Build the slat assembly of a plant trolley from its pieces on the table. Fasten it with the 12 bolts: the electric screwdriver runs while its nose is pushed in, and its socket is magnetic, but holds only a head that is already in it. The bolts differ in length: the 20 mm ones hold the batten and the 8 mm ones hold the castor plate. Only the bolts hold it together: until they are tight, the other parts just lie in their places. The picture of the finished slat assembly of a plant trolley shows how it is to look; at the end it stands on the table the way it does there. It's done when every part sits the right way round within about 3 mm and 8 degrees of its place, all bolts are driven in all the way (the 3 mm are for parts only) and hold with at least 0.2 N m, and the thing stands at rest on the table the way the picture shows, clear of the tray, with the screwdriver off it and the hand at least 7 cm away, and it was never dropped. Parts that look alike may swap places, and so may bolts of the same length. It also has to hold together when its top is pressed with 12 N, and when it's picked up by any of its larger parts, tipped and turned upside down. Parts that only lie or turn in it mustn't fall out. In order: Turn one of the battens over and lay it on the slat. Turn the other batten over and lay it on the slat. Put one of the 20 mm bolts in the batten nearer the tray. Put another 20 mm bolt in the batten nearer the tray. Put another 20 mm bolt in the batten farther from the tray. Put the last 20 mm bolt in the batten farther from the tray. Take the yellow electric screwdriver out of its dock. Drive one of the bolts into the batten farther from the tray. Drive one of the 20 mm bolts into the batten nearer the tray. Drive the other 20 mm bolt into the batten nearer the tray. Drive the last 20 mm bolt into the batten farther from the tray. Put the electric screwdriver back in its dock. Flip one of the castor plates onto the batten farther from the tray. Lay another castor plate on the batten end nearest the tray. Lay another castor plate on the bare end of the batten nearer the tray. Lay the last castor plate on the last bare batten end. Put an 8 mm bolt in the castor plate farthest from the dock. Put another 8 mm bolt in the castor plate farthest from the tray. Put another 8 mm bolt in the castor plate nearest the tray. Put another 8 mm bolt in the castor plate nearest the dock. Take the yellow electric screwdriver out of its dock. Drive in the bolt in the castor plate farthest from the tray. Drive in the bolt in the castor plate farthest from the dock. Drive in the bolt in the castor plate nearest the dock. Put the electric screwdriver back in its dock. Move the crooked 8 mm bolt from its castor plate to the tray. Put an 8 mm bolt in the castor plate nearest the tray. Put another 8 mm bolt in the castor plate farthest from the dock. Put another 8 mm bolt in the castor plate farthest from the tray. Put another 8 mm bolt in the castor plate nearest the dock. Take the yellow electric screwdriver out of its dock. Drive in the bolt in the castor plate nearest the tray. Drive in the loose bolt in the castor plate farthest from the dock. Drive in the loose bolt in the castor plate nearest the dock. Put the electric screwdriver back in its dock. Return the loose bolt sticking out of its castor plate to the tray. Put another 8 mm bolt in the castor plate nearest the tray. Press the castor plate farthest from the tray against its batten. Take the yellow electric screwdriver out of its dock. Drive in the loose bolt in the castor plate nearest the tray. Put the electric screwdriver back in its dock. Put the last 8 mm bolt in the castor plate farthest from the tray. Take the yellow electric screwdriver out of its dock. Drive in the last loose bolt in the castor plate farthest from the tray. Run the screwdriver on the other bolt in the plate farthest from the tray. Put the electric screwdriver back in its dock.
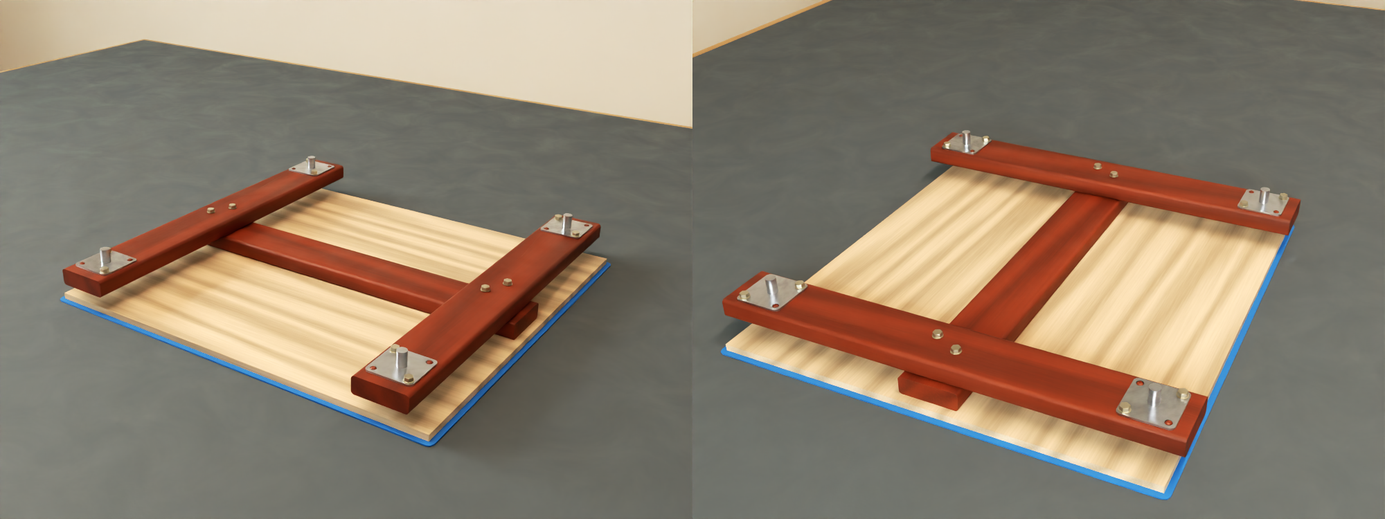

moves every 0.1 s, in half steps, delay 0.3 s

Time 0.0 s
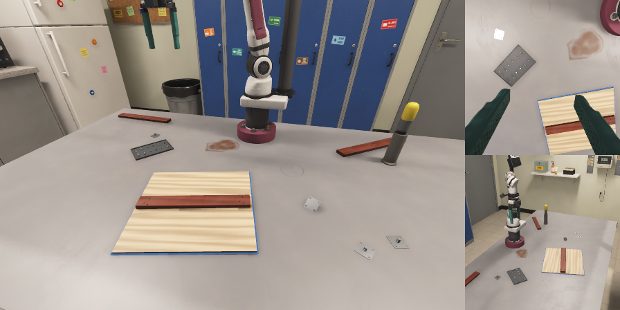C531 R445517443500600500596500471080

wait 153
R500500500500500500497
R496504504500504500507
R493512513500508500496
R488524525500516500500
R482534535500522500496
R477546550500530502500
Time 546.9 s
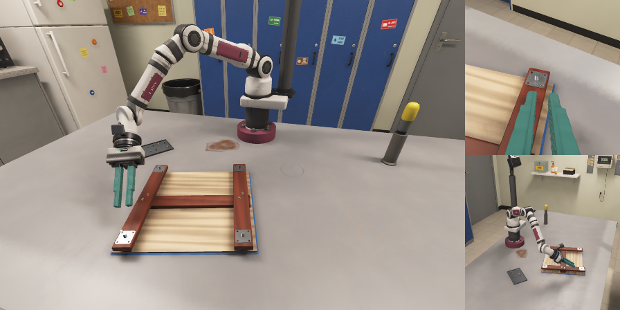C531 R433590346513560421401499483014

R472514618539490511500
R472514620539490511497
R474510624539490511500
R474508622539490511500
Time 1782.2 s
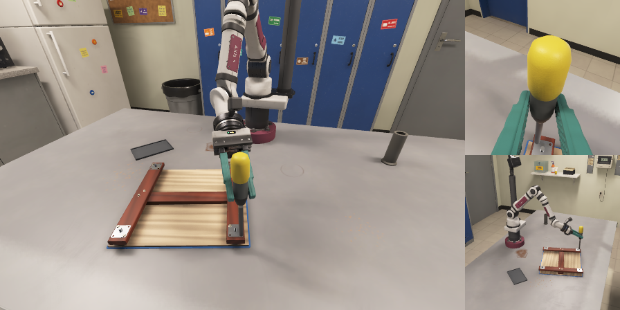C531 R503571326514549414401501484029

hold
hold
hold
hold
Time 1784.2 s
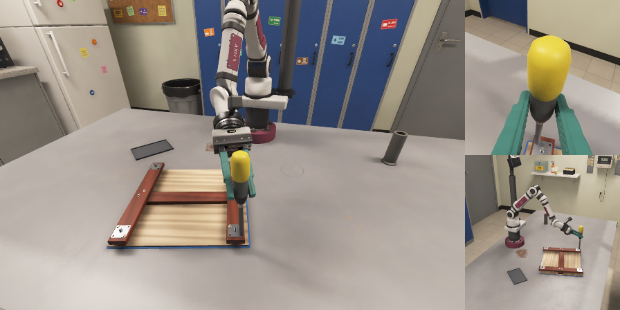C531 R503569326514549414401501484029

R450472497500508500500
R430472497500512500500
R416476498500514500500
R406484496500516500500
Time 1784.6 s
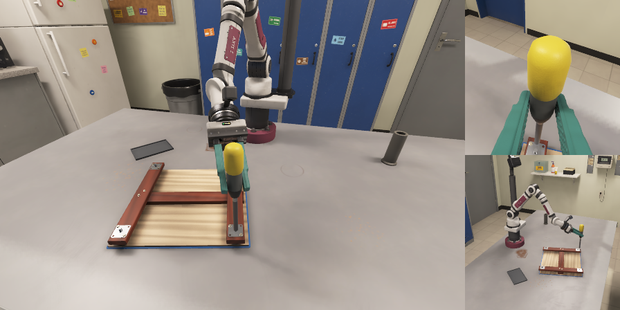C531 R499565326513550414401501486029

R397490493498518502500
R391492491498518502500
R391492495500518502500
R392492497500518502500
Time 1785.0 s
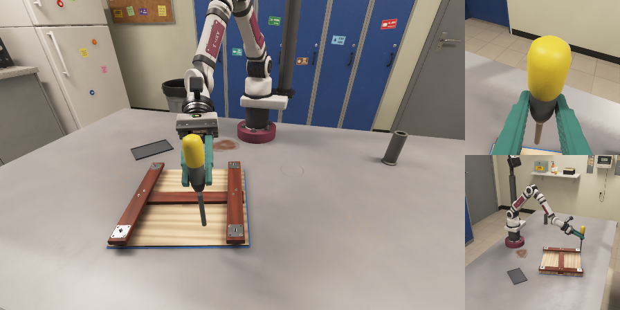C531 R477561325503550413400502498029

R394498497500518500500
R400506497500518500500
R410510498498516502500
R428512499498512502500
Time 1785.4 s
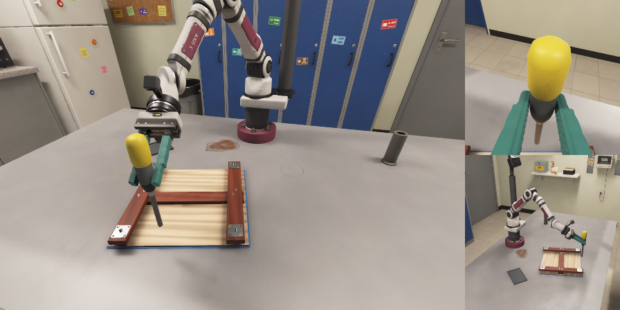C531 R457560324493550414400501508029

R446516500498510502500
R466516500500508502500
R484512501500504500500
R496506500
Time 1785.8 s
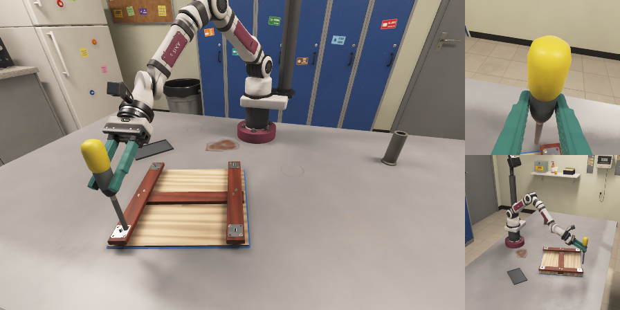C531 R440562324485550415402501518029

R500504500
hold
hold
hold
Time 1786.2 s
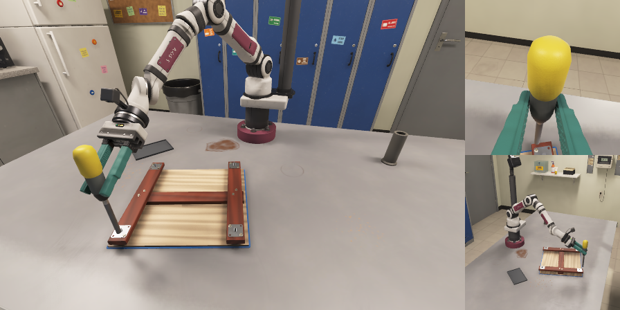C531 R437565324482550415402501521029

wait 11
R500502502
R500508504
R501514508
R503518510
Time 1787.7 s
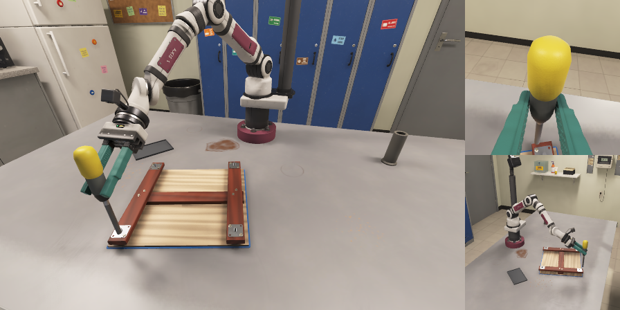C531 R437565324483550415402501521029

R503516508
R500512504
R500510502
R500508502
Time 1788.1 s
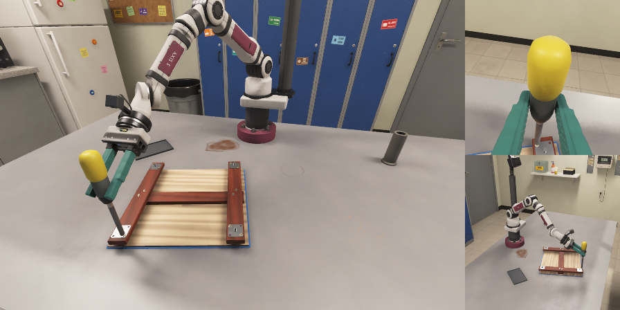C531 R437569326482550415402501521029

R500510502
R500510500
R500510500
R502510502
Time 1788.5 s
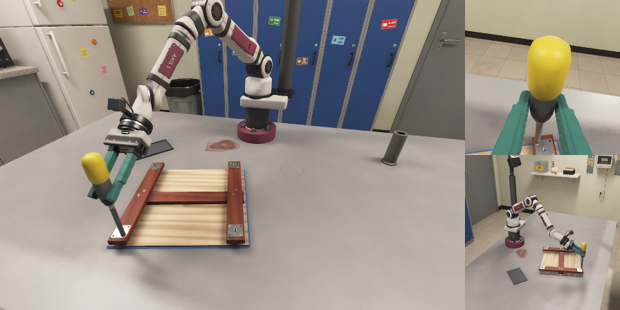C531 R437570326482549415402501521029

hold
R500508498
R498510498
R500510500
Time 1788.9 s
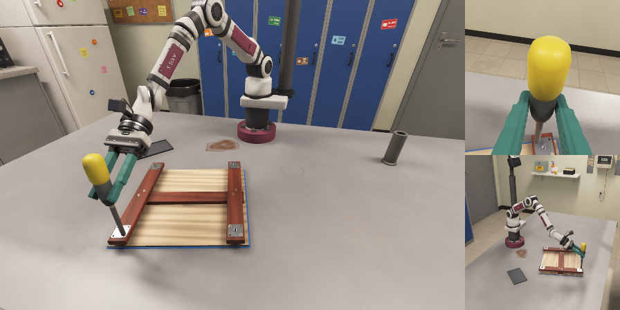C531 R437570327482550415402500521029

R500508500
hold
R500506500
hold
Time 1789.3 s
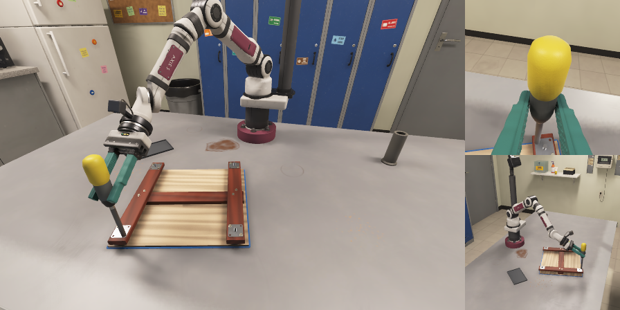C531 R437571326483549415402501520029

hold
hold
hold
hold
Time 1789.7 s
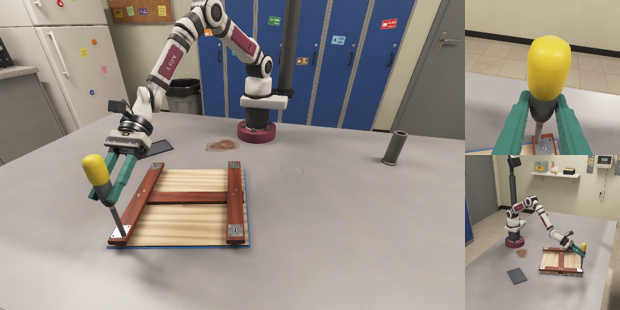C531 R437570326483549415402501520029

hold
hold
hold
hold
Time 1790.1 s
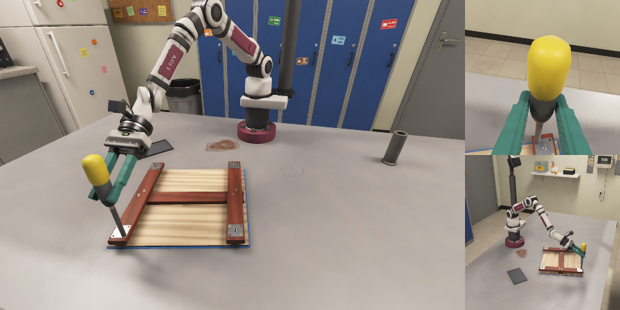C531 R437570326483549415402501520029

hold
hold
hold
hold
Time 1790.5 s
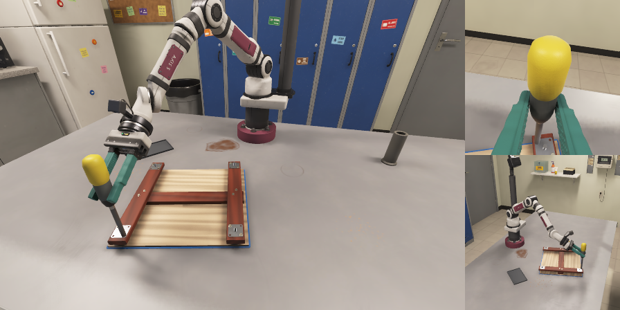C531 R437570326483549415402501520029

hold
hold
hold
hold
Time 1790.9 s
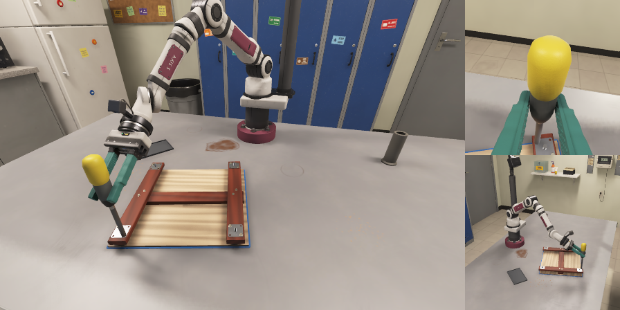C531 R437570326483549415402501520029

hold
R500506500
R500502500
R500500500
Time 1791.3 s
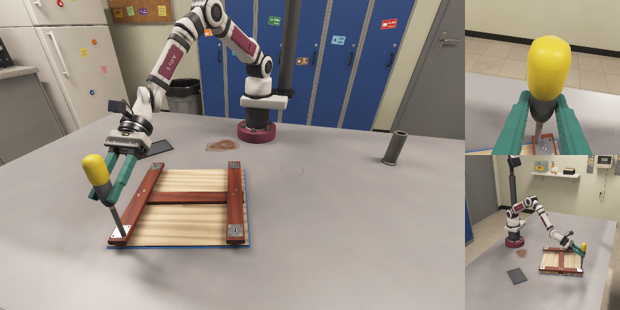C531 R437570326483549415402501520029

R502496500
R502492500
R500486500
R496476504
